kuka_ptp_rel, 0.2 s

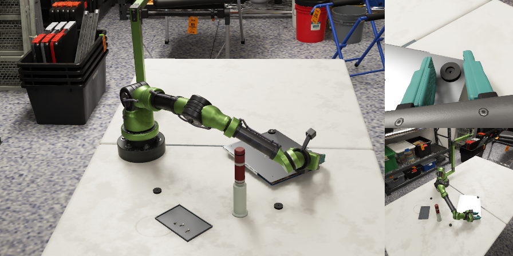R joints 44 77 39 55 12 74 48, 599 -87 44, 43 81 -40, 88 -47 0, 38. Camera 422 -1718 1019, -12 87 -47, 99 11 -4

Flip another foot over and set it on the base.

; hold
